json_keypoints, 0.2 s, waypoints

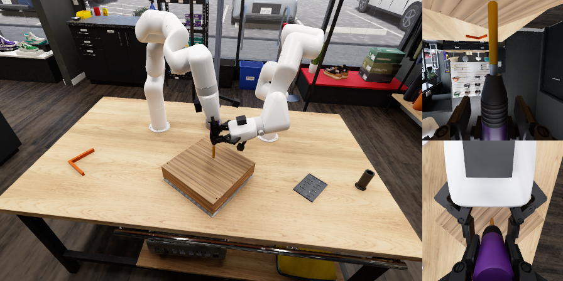R 439 38 313, -3 20 -98, 98 18 1, 36. L 434 52 269, 17 -96 -21, 98 17 1, 62. Camera 1147 87 807, -78 -7 -63, -11 99 3
{"right": {"points": [443.2, 13.5, 430.0, 411.8, 33.1, 312.4, 467.1, 43.1, 312.7]}, "left": {"points": [413.8, 167.8, 294.5, 474.6, 59.5, 269.0, 393.8, 45.3, 268.6]}}

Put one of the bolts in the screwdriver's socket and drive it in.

{"right": {"points": [442.5, 13.2, 431.2, 429.0, 36.1, 313.8, 448.7, 39.5, 313.9]}, "left": {"points": [408.1, 227.5, 304.5, 452.5, 116.2, 278.8, 403.2, 107.8, 278.8]}}
